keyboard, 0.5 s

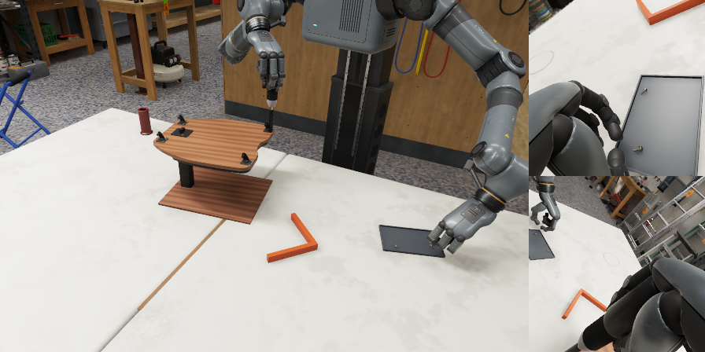R 26 323 957, 1 99 -14, 36 -13 -93, 9, tips 4 35 120, 25 64 123, 6 57 122, -14 43 57. L 447 611 676, -4 97 22, 83 -9 56, 0, tips 17 -34 107, 25 -58 109, 6 -44 75, -13 -41 67. Base. Camera 1406, 1 54 84, 100 -2 0

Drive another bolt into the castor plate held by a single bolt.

R> f1 x9 thumb -16 -30 12 index 1 16 5 middle 0 11 5 L> x1
